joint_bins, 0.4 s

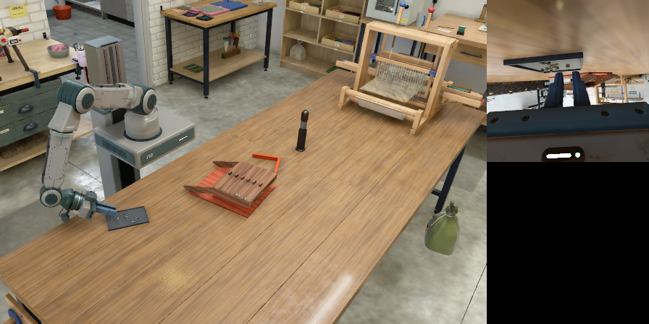R joints 74 61 -5 96 43 79 14, 280 -351 792, 49 72 -50, -83 56 -1, 12. Torso joints 506. Base. Camera 1400 -1061 1863, -50 67 -55, 79 62 4

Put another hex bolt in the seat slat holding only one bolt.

123 130 131 135 131 119 124 28 128 128 128 128
